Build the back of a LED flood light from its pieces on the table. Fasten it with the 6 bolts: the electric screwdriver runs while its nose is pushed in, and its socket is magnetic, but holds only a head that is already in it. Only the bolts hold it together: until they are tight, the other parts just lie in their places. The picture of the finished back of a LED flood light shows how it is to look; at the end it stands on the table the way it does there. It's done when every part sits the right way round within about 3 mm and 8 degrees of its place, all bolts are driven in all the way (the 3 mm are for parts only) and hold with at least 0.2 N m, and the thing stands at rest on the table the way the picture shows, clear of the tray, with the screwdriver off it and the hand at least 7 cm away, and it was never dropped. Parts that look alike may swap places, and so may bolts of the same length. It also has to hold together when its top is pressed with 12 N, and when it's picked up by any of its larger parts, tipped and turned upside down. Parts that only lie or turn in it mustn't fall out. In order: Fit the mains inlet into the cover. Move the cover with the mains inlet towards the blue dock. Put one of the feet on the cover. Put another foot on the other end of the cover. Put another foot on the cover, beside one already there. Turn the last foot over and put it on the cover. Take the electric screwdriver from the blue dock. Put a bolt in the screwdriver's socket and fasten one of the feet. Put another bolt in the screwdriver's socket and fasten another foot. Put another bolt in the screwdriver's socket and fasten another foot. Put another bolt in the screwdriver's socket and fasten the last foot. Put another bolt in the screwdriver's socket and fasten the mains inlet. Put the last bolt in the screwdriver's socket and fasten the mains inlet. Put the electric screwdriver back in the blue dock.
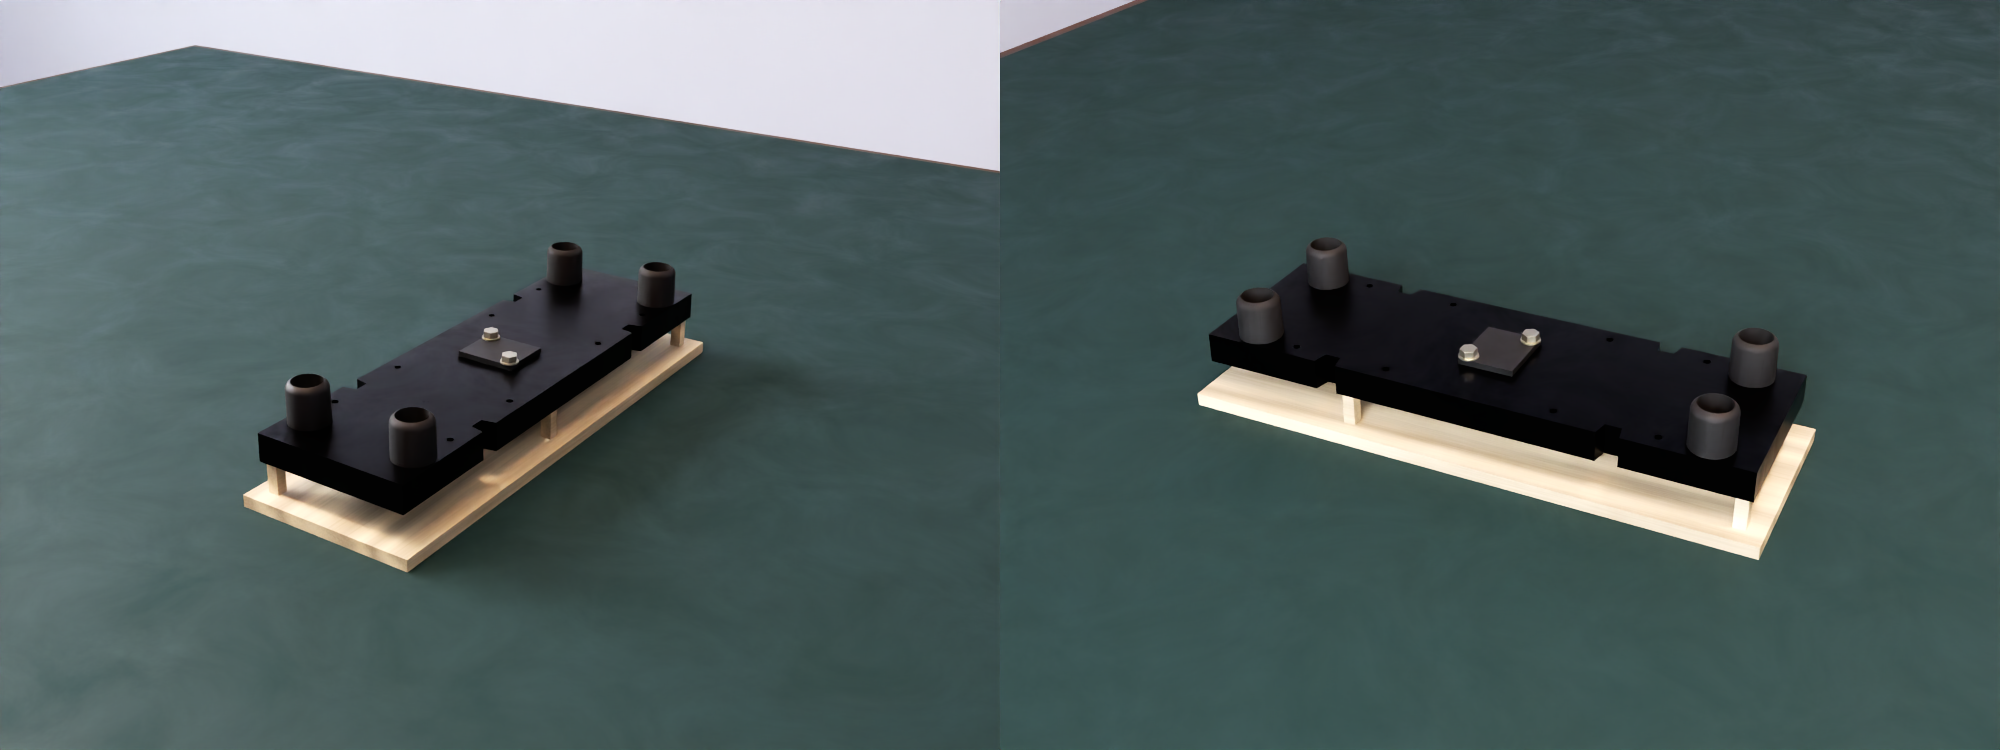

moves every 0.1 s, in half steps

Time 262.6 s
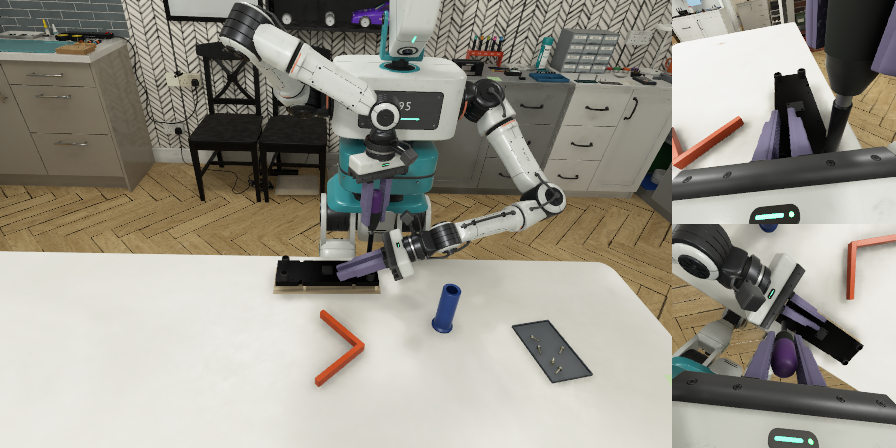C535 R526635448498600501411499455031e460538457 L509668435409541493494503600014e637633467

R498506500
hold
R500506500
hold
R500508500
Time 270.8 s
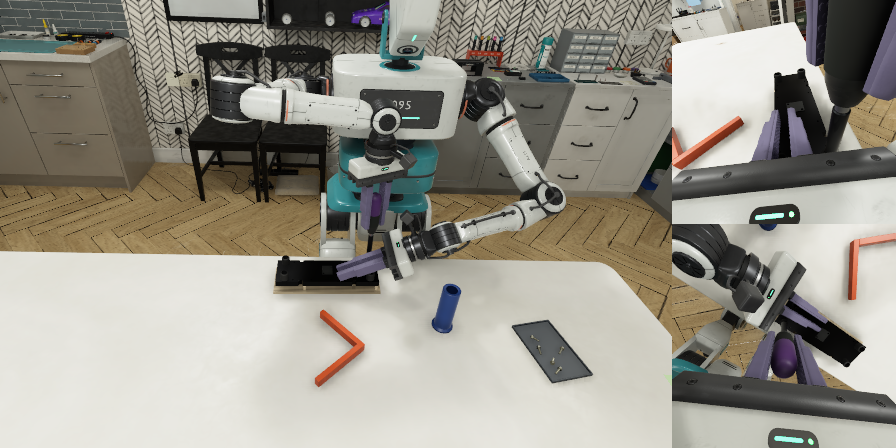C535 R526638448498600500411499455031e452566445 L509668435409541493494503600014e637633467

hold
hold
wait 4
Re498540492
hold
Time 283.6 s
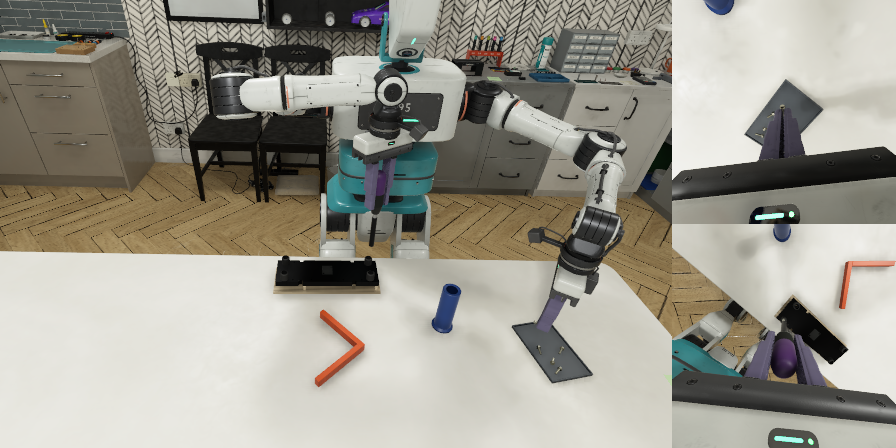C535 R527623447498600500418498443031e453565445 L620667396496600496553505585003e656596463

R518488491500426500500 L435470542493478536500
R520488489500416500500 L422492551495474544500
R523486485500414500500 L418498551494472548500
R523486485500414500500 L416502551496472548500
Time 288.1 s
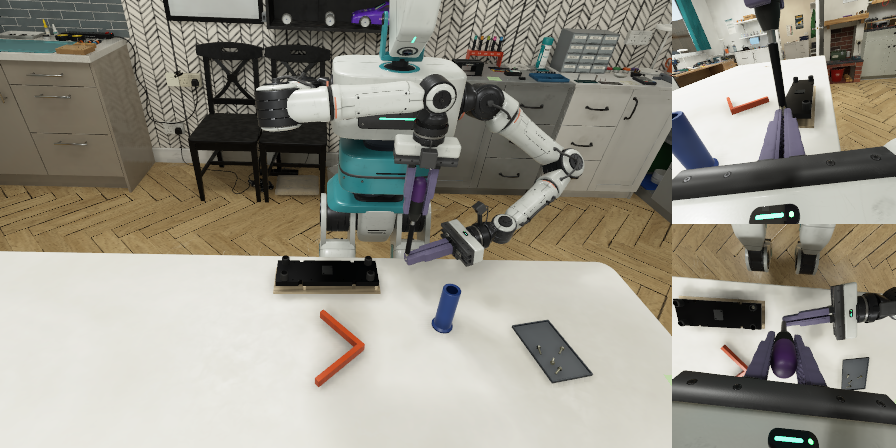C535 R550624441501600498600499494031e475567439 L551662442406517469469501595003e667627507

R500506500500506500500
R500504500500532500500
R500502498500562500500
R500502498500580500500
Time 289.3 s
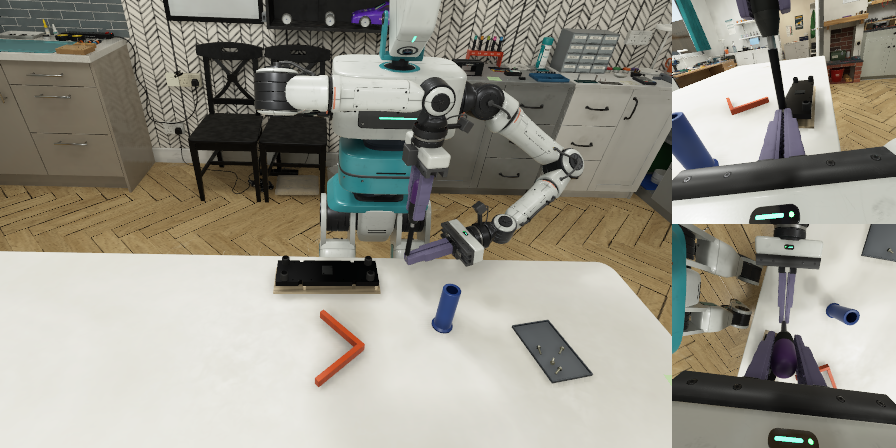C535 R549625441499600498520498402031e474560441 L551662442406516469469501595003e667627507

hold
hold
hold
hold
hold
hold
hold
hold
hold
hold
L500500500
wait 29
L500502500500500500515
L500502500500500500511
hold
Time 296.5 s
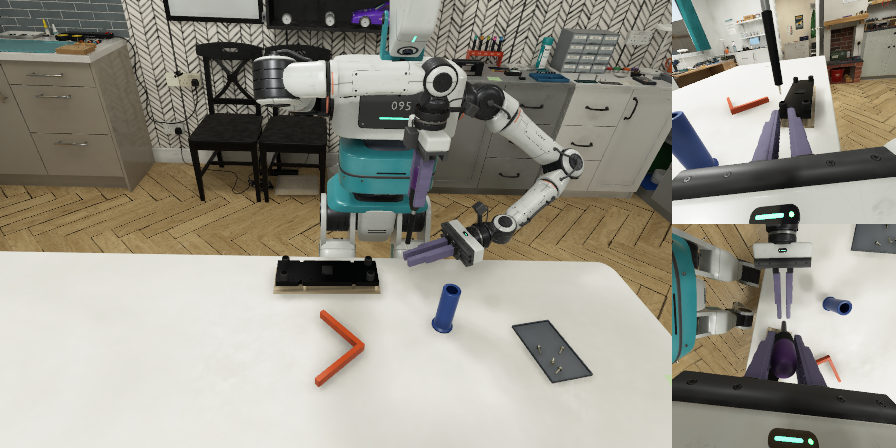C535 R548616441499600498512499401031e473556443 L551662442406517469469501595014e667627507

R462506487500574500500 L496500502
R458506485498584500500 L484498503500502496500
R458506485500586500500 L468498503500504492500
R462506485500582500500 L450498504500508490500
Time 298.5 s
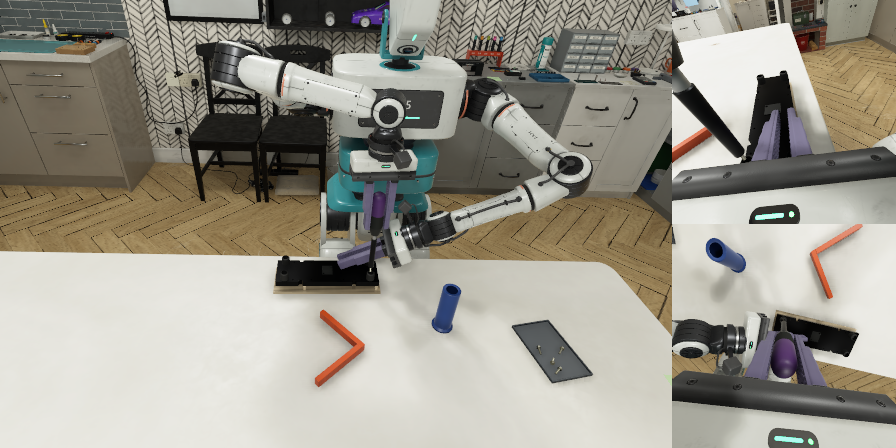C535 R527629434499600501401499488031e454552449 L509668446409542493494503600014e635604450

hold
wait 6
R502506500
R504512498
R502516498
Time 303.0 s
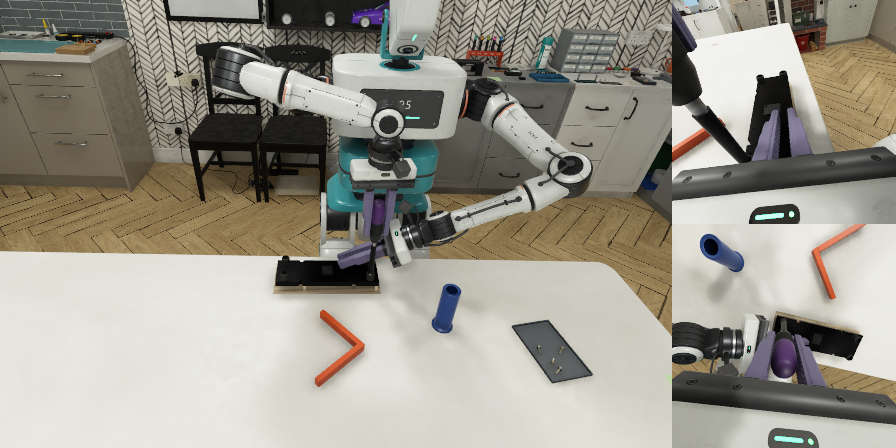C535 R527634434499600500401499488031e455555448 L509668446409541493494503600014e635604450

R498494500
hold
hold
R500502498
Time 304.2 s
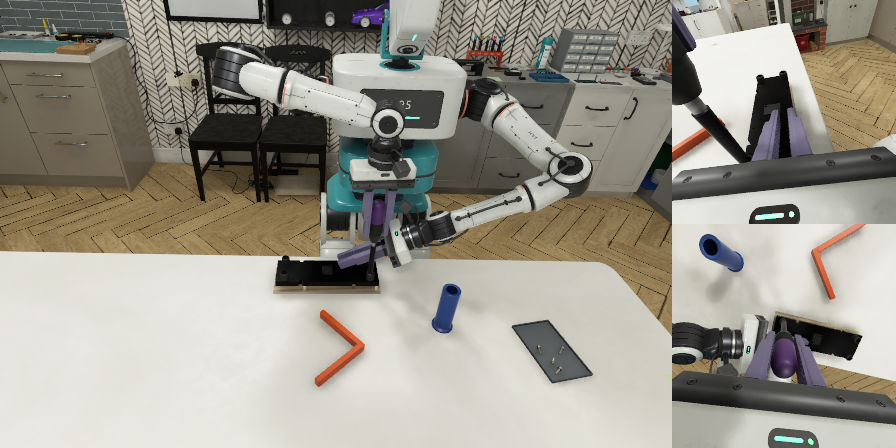C535 R527634434498600500401499488031e455555448 L509668446409541493494503600014e635604450

R502494502
hold
R500498500
R500504500
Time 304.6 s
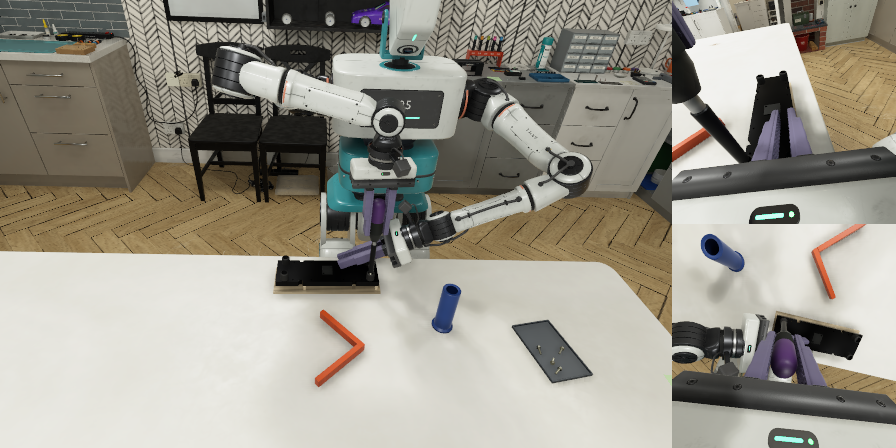C535 R527633434499600500401499488031e455554448 L509668446409541493494503600014e635604450

R500506500
R500504500
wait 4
R500500500
R498496500
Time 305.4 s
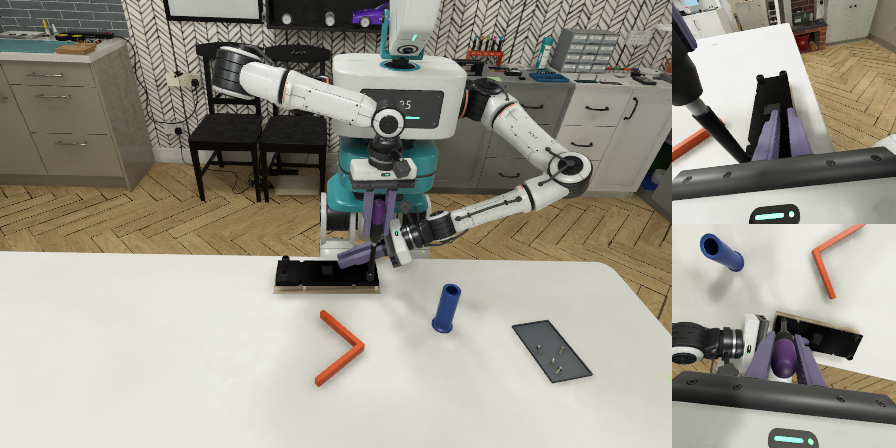C535 R527634434499600500401499488031e455555448 L509668446409541493494503600014e635604450

R498494500
R500496500
R500502500
R500508500
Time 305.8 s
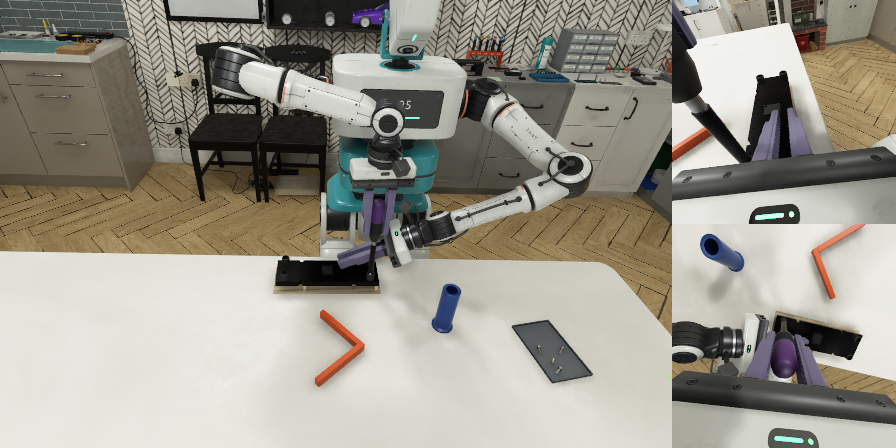C535 R527633434499600500401499488031e454555448 L509668446409541493494503600014e635604450

R500506500
hold
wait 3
R502502500
R504498500
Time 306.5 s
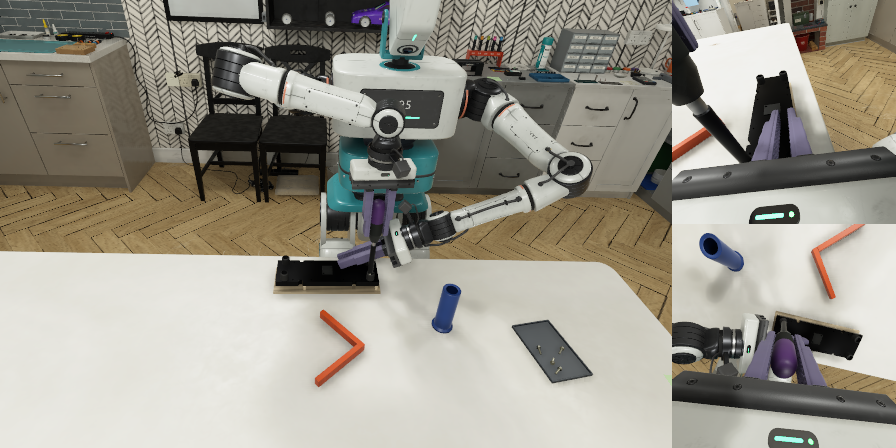C535 R527634434498600500401498488031e455555448 L509668446409541493494503600014e635604450

R504496498
hold
R500498500
R500504500
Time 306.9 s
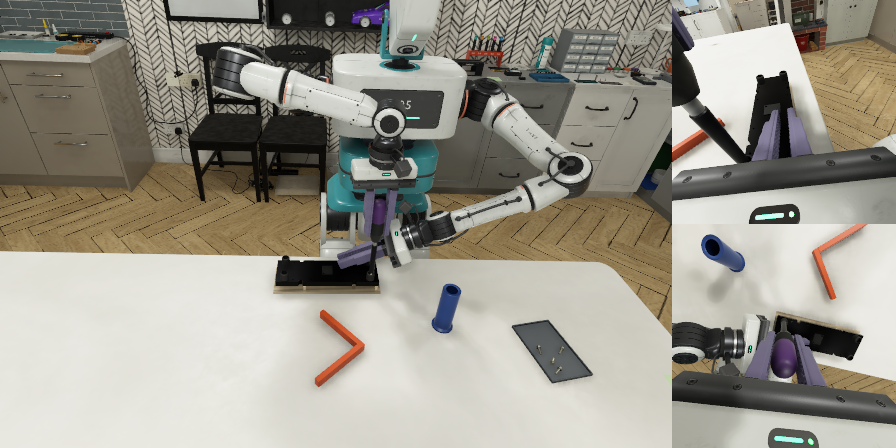C535 R527633434499600500401499488031e455555448 L509668446409541493494503600014e635604450

R500506500
hold
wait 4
R498500498
R496496498
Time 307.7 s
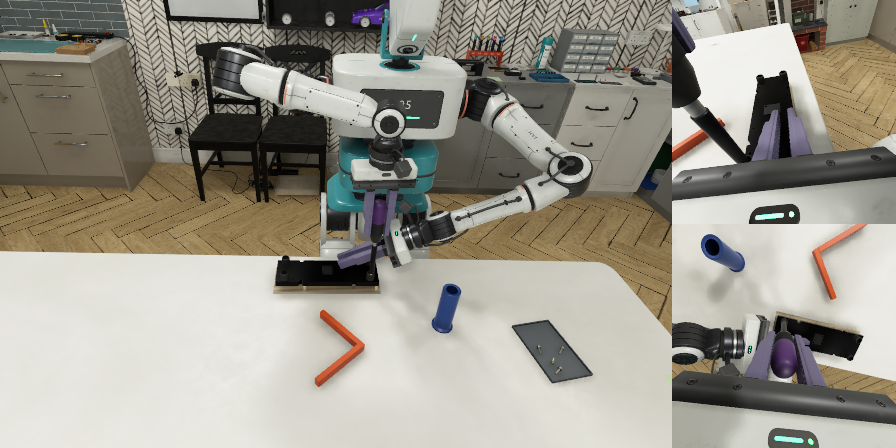C535 R527634434499600500401499488031e455555448 L509668446409541493494503600014e635604450

R496496498
hold
R500502500
R500506500
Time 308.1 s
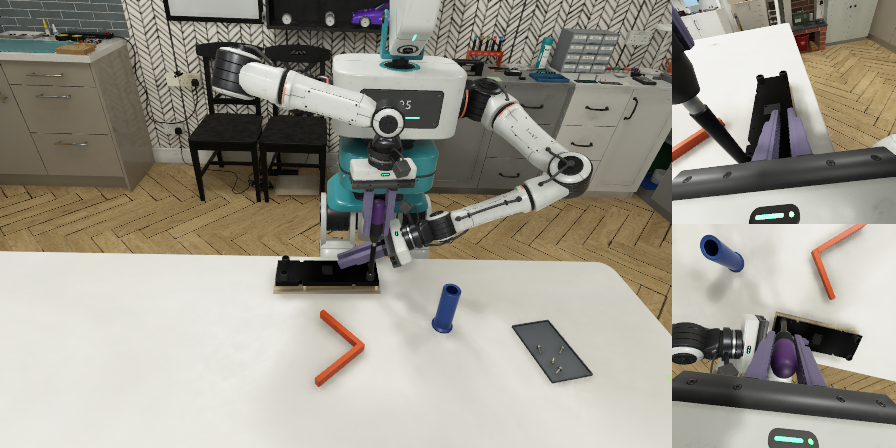C535 R527633434499600500401499488031e455555448 L509668446409541493494503600014e635604450

hold
R500504500
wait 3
R500502500
R500498500
R500496500
hold
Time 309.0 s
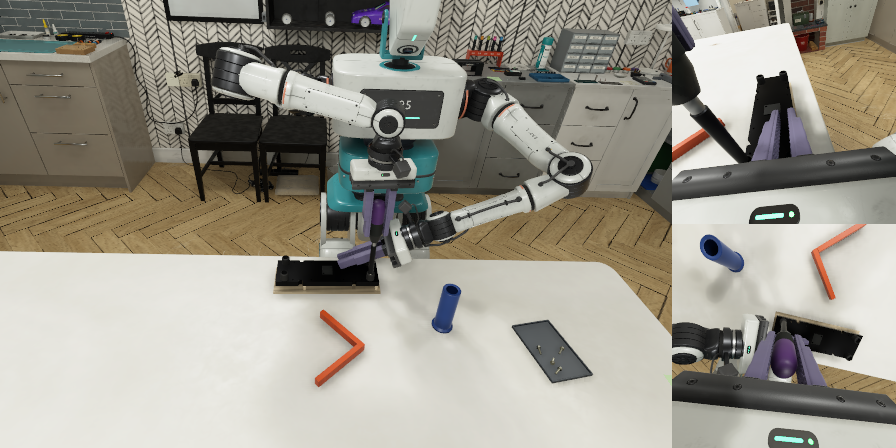C535 R527633434499600500401499488031e455555448 L509668446409541493494503600014e635604450

R502500500
R502504500
R500506500
hold
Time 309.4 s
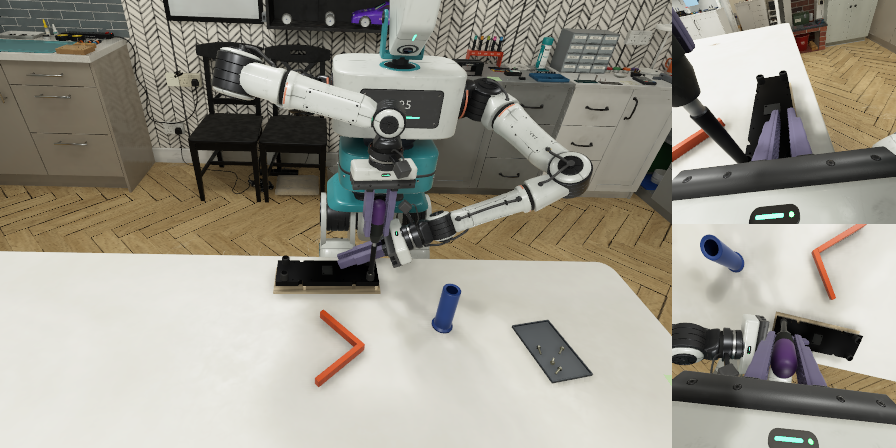C535 R527634434499600500401499488031e455555448 L509668446409541493494503600014e635604450

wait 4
R500502502
R500498504
R500496504
hold
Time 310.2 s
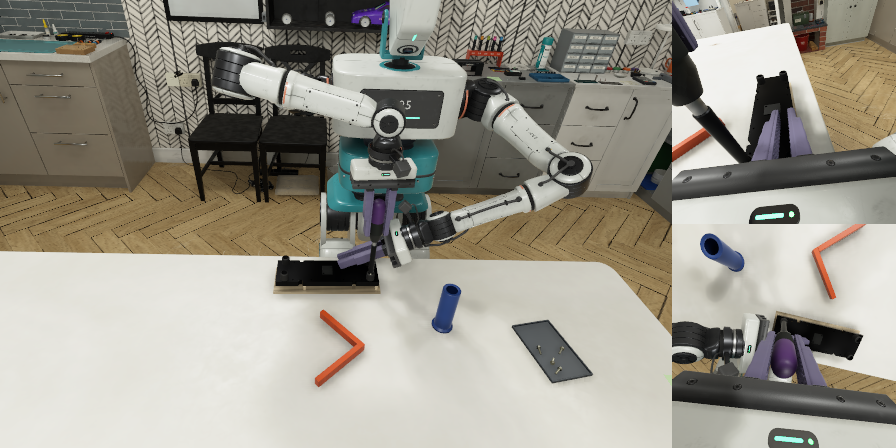C535 R527633435499600500401499488031e455555448 L509668446409541493494503600014e635605450

R500500500
R500506500
R500506500
hold
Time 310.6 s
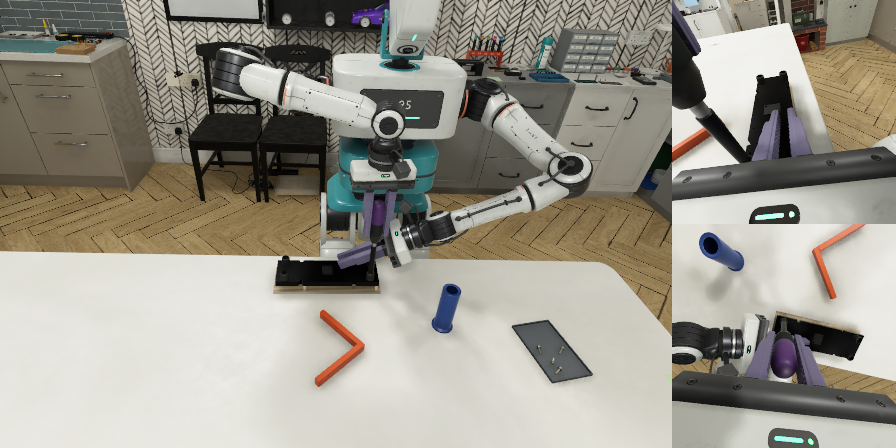C535 R527634435499600500401499488031e455555447 L509668446409541493494503600014e635604450

hold
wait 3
R500500498
hold
R500502498
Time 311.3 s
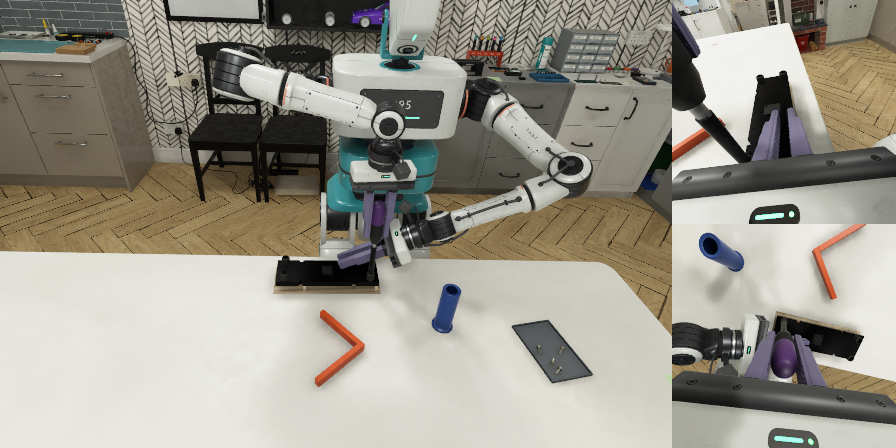C535 R527635434499600500401499488031e455555447 L509668446409541493494503600014e635604450

R500506500
R500508500
R500506500
hold
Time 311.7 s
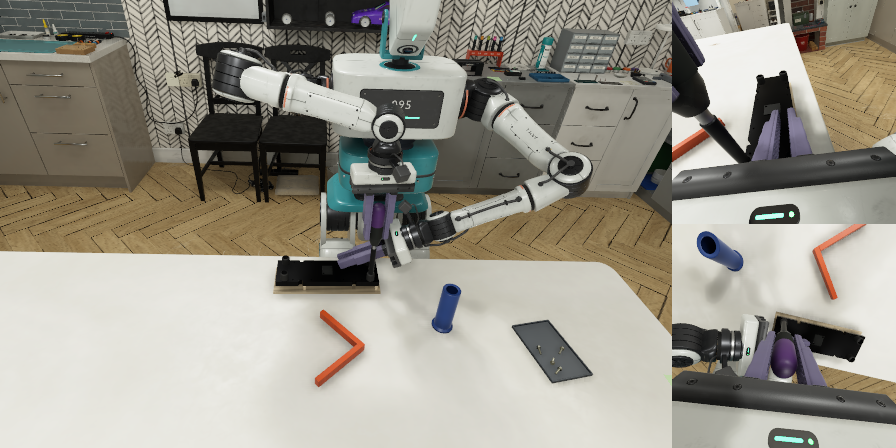C535 R527636434499600500401499488031e455556447 L509668446409541493494503600014e635604450

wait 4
R500504500
R500506500
R500508500
hold
hold
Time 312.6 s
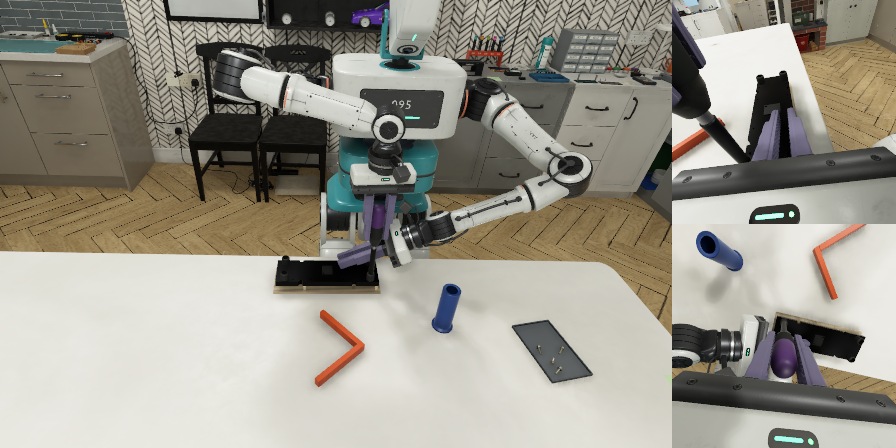C535 R527636434498600500401499488031e455556447 L509668446409541493494503600014e635604450

R498508500
hold
R500508500
R500508500
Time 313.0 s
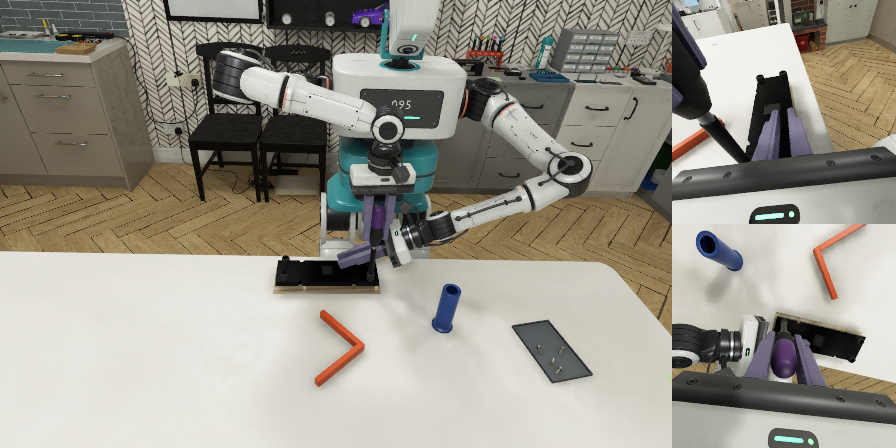C535 R527637434499600500401499488031e455556447 L509668446409541493494503600014e635604450

hold
hold
R500510500
hold
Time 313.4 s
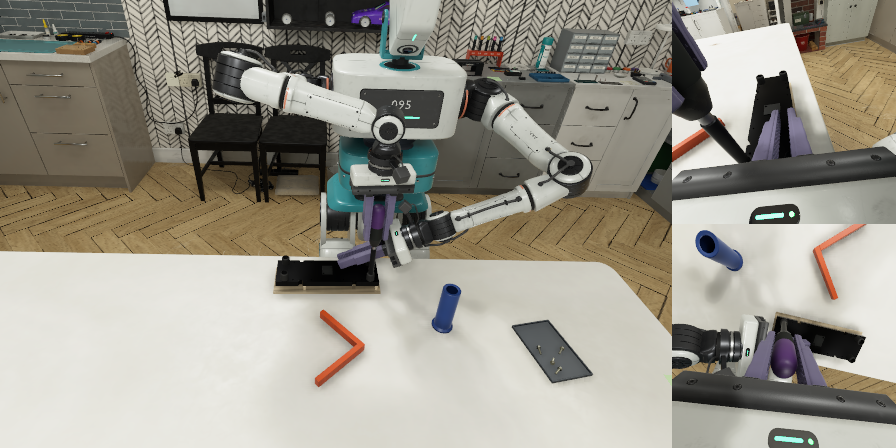C535 R527637434499600500401499488031e455556447 L509668446409541493494503600014e635604450

hold
hold
R498508498
R498510498
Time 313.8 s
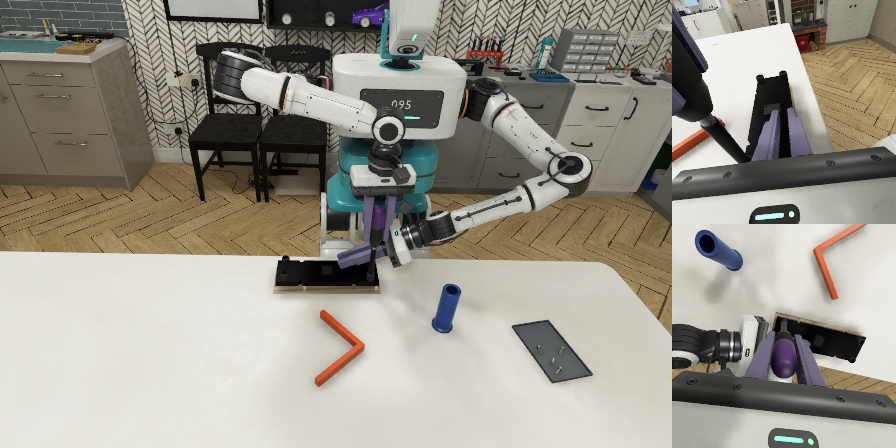C535 R527637434498600500401499488031e455557447 L509668446409541493494503600014e635604450

hold
R500508500
R500508500
R500510500
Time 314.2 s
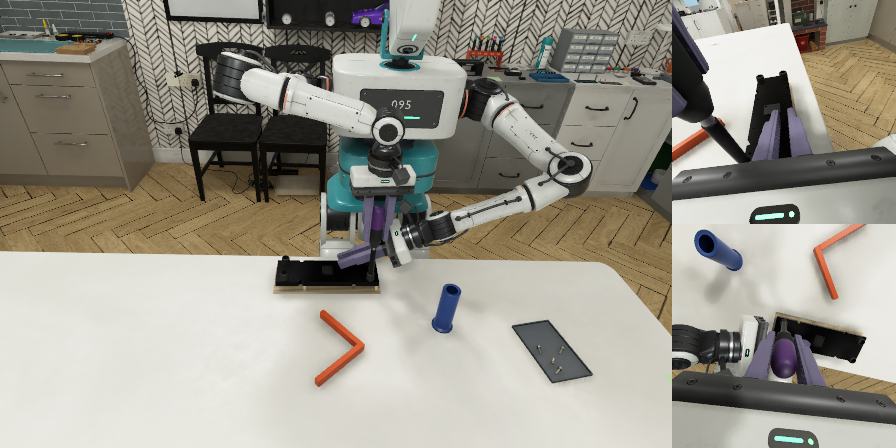C535 R527637434499600501401499488031e455557447 L509668446409541493494503600014e635604450

hold
hold
hold
hold
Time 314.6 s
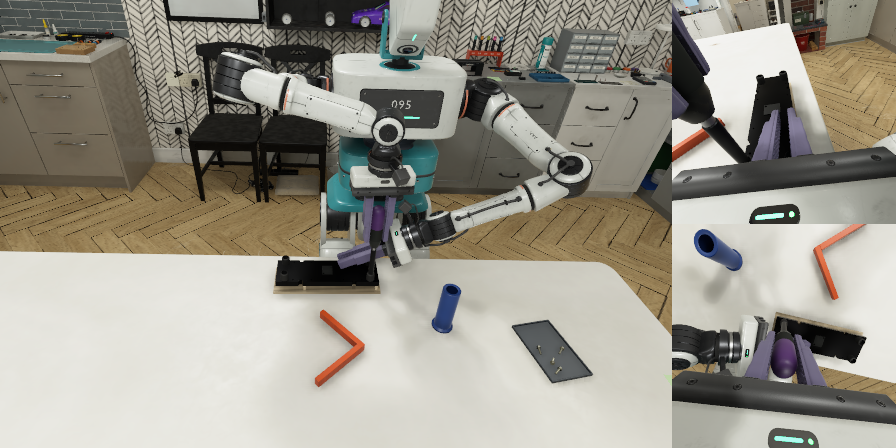C535 R527638434498600500401499488031e455557447 L509668446409541493494503600014e635604450

hold
hold
R500510500
hold
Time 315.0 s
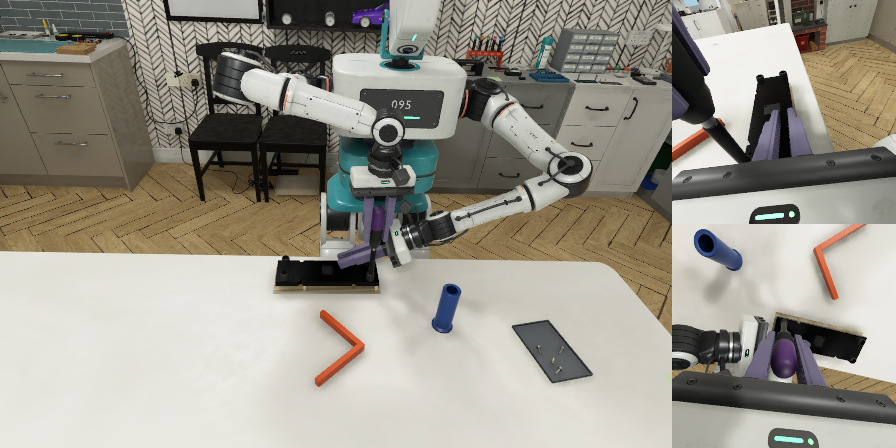C535 R527638434499600500401499488031e455557447 L509668446409541493494503600014e635604450

hold
hold
hold
hold
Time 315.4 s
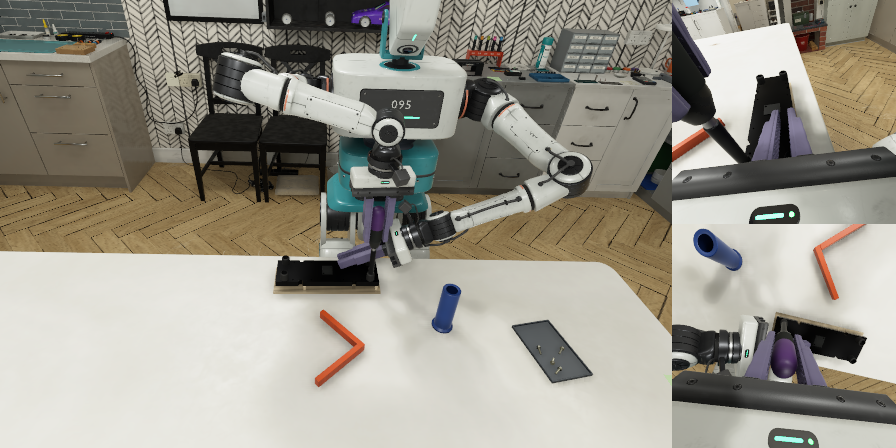C535 R527638434498600500401499488031e455557447 L509668446409541493494503600014e635604450

hold
R500510500
hold
hold
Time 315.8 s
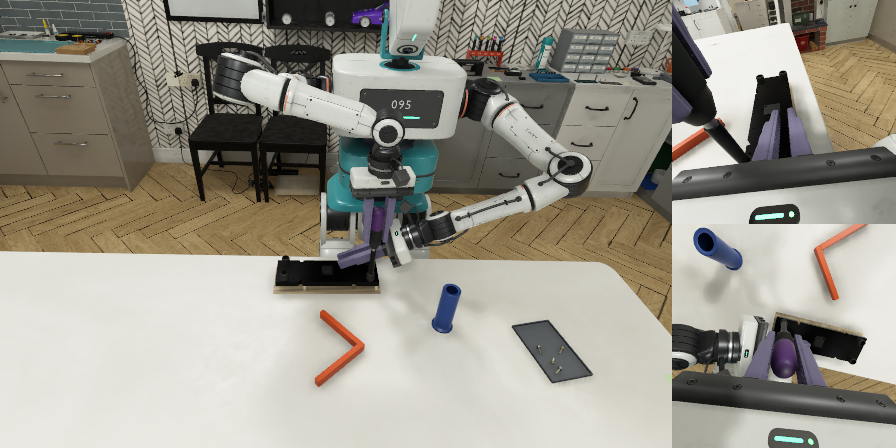C535 R527638434498600500401499488031e455557446 L509668446409541493494503600014e635604450

hold
Re481614473
hold
hold
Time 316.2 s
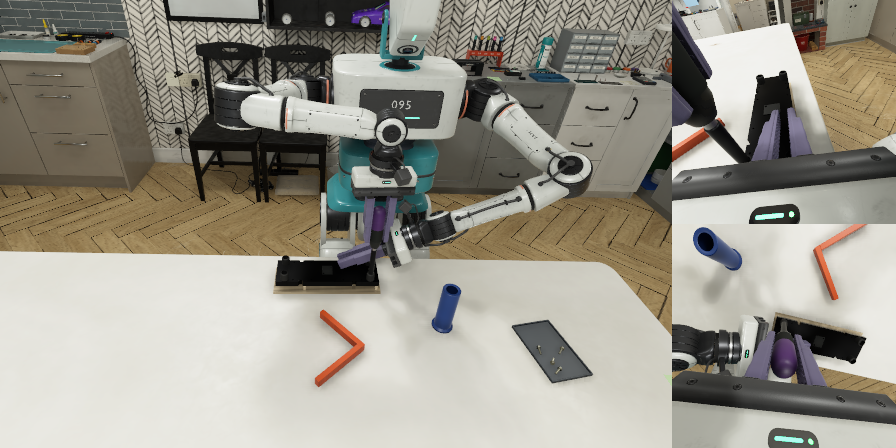C535 R527638435497600499401497488031e454570443 L509668446409541493494503600014e635604450

R498508498
hold
hold
hold
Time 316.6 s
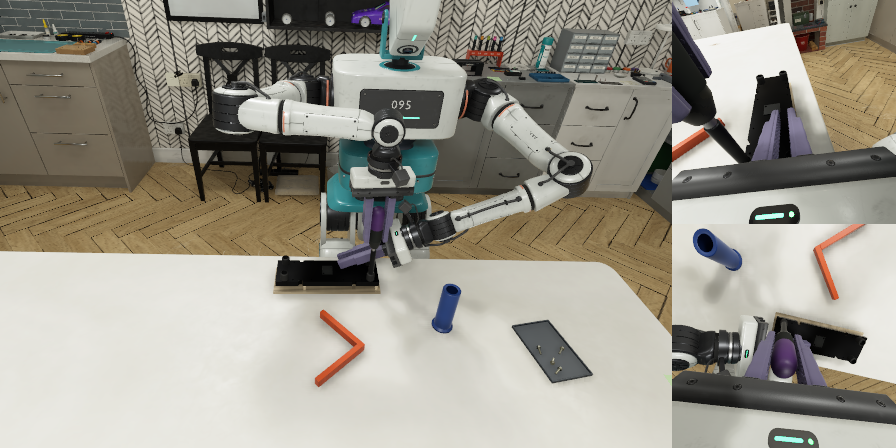C535 R527638434499600500401499488031e453571443 L509668446409541493494503600014e635604450

hold
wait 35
R500506500
R500496500
R500484500
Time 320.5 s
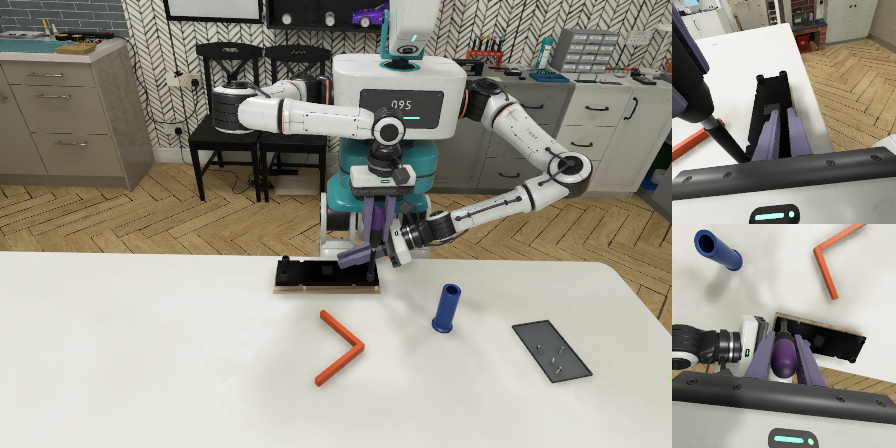C535 R527637434499600500401499488031e453570443 L509668446409541493494503600014e635604450

R502472500
R502456500
R502450500
R500452500 L500498500
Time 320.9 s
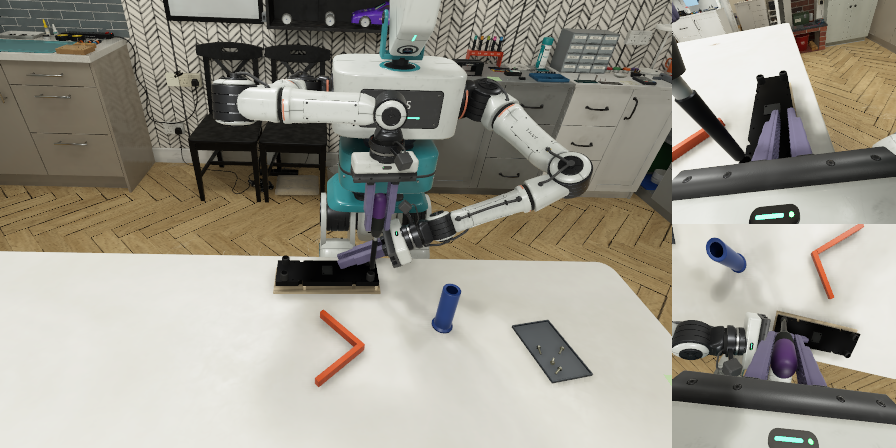C535 R527628434499600500401499488031e453567444 L509668446409541493494503600014e635604450

R500460500 L500486498
R500472500 L502466498
R502486500 L512448498
L530442499
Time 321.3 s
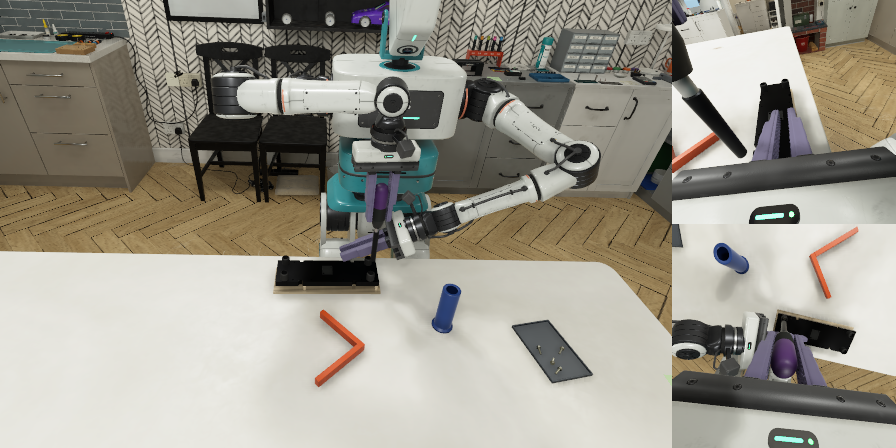C535 R527624434499600500401499489031e453564445 L511660446409542493494503600014e636597449

R500498500 L562460498498502498500
L586480493492504496500
L595486477480508487500
L593484461469514477500
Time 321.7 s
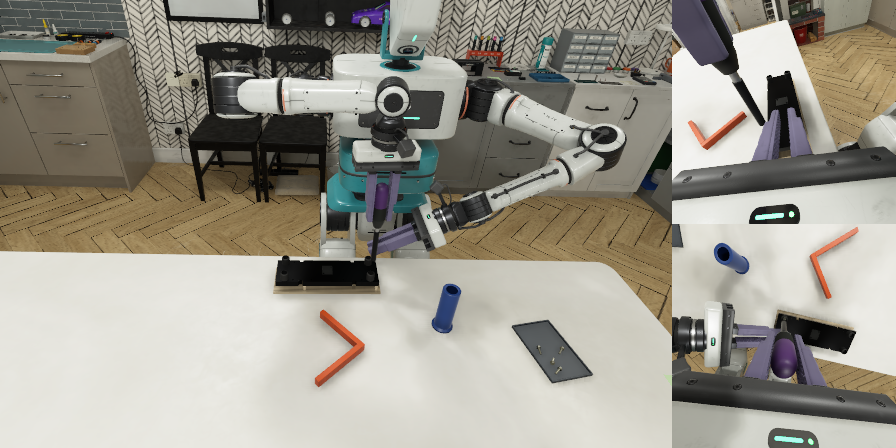C535 R528623434499600500401499489031e453564445 L530655442412547492498513599014e652590458

L588480449461518471500e539434535
Re500498502 L586478443459520467503
L588474441459524465500
L592474441459526465497
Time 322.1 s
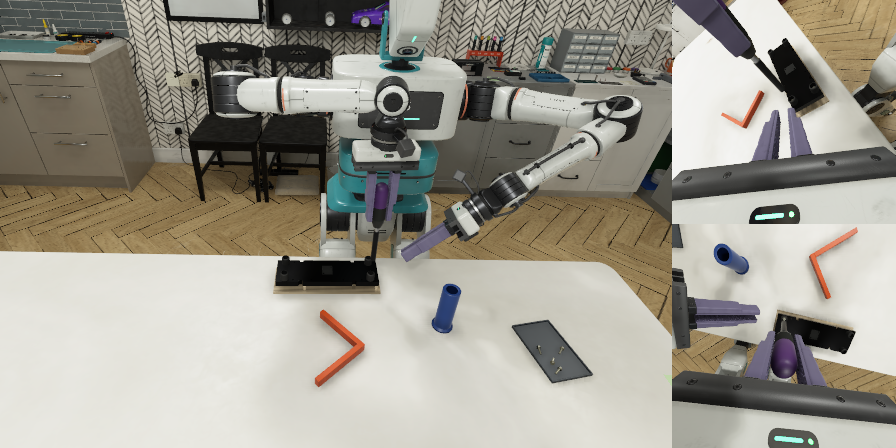C535 R527623434499600500401499489031e454564445 L549650430424564488520540589014e659577466

L592482443461528463500
L590486441461530463500
L592494439463532461500
L596502439465534459500
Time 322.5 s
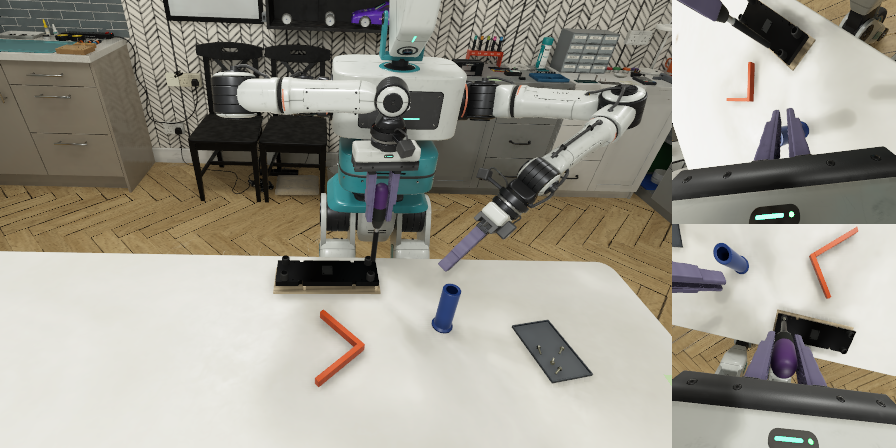C535 R527624434499600500401499489031e454564445 L567647419439577484547552571011e663572471

L594510439467536459500e496480500
L592520439469536459500
L590530439473536457500
L590536439475536457503
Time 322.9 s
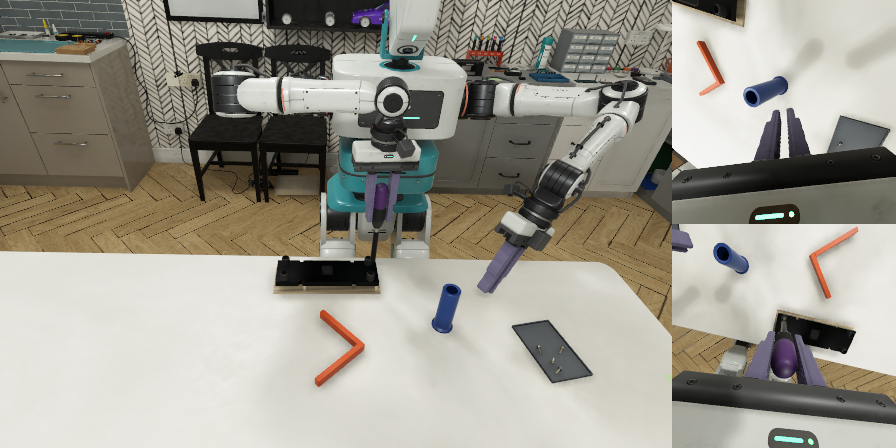C535 R527624434499600500401499489031e453564445 L589651404462590478582543538011e662570471

L590540441479538459500e485498483
L592542445481538459500
L590538443483538457497
L586540445485536457500e487520478
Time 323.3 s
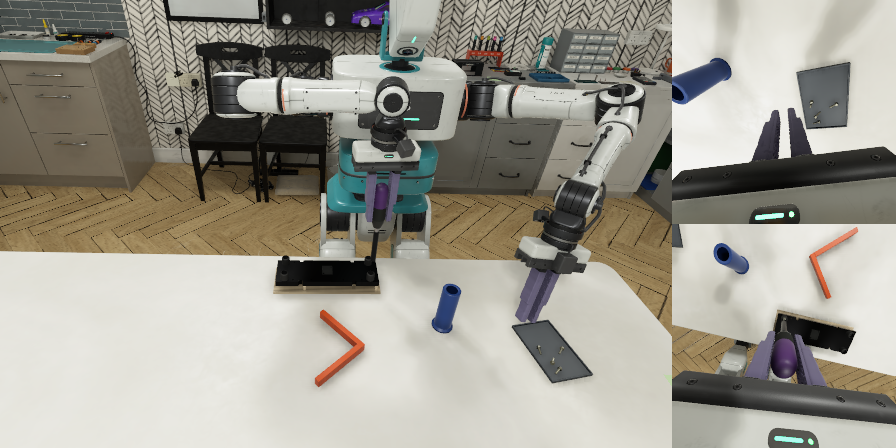C535 R527623434499600500401499489031e454564445 L609660392484595474598518507014e659570467

L572546454489530466500
L555550468493522474500
L529544483496512486500
L506532494
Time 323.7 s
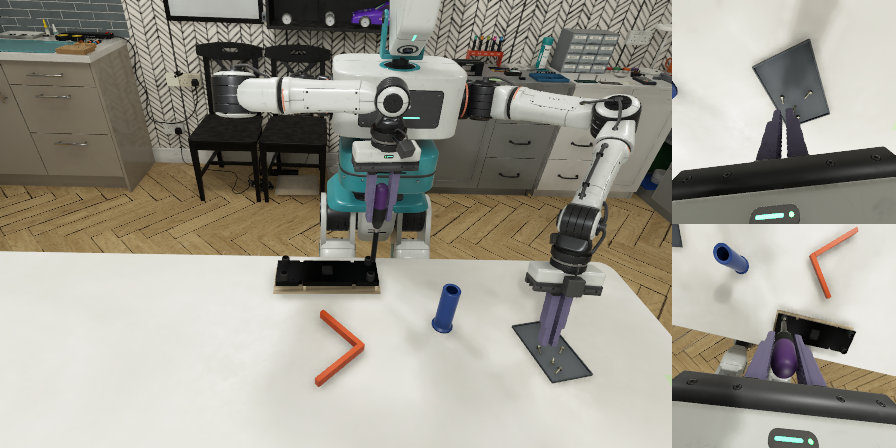C535 R527624434499600500401499489031e454564445 L618668386495596472600503493008e656575463

L500518500
hold
hold
hold
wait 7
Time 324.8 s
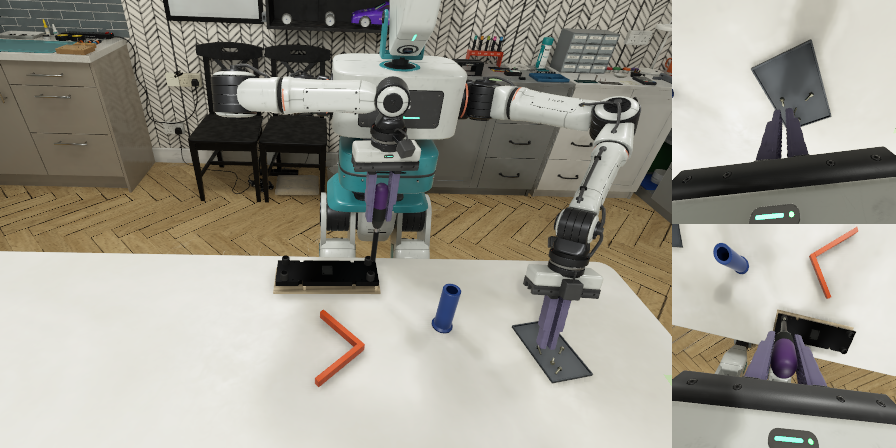C535 R527624434499600500401499489031e453564445 L618671386495596472600503493008e656576463

L500502500500496500500
L500506498500488500500
L502510498500484498500e496516496
L502512500500484498500
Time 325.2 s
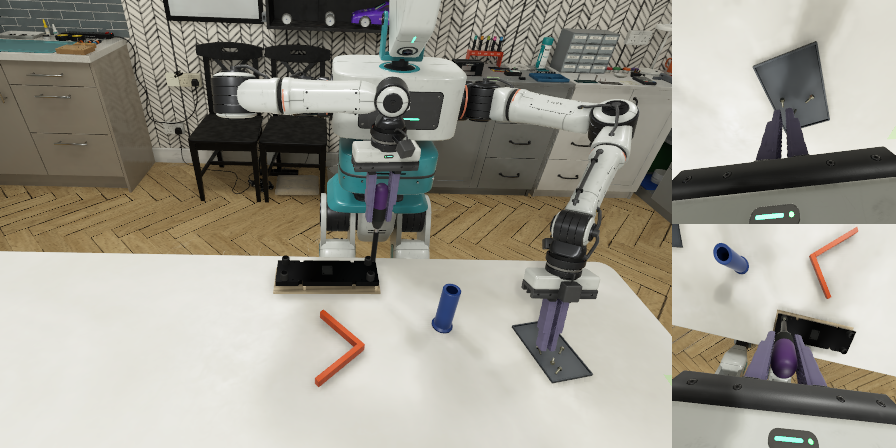C535 R527624434499600500401499489031e454564445 L618672386498596472600502502008e655578462

L500512500500486500500
L500508500498490500500
L502510502498492500500
L502512500500496500500
